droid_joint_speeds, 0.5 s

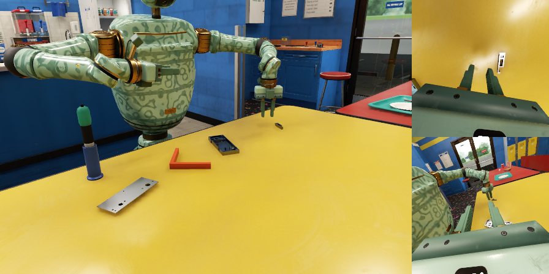R joints 90 72 -84 107 -28 68 -106, 454 -182 302, -6 99 -10, 100 6 -7, 36. L joints 89 61 -91 111 108 -96 39, 464 298 66, 1 0 -100, 66 75 0, 28. Torso joints 250. Base. Camera 1205 -682 411, -72 61 -35, 65 76 -3

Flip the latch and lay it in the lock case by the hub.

[0.00, 0.00, 0.00, 0.00, 0.00, 0.00, 0.00, 0.68, -0.09, 0.15, 0.01, -0.21, -0.05, 0.14, 0.09, 0.75, 0.000, 0.000, 0.000, 0.000]
